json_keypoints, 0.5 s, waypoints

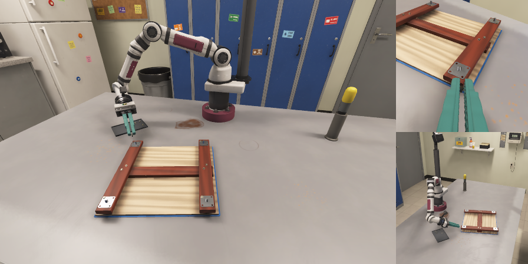R 350 -281 58, 67 57 -48, 65 -76 0, 6. Camera 867 158 434, -81 -26 -52, -29 96 -2
{"arm": {"points": [270.0, -349.3, 116.4, 341.7, -271.4, 58.4, 358.6, -291.3, 58.4]}}

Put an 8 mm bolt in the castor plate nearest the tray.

{"arm": {"points": [285.1, -336.6, 116.1, 358.8, -261.0, 58.2, 371.7, -276.3, 58.2]}}
